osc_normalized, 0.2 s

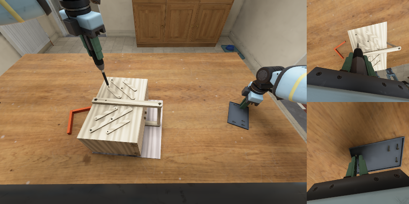R 588 -480 20, 0 0 -100, -91 41 0, 9. L 579 193 331, 0 0 -100, -51 -86 0, 29. Base. Camera 180 0 568, 62 0 -78, -1 -100 0

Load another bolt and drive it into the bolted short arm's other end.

[-0.002, -0.002, -0.020, 0.000, 0.000, 0.000, 0.83, 0.000, 0.000, 0.000, 0.000, 0.000, 0.000, 1.00, 0.000, 0.000, 0.000]
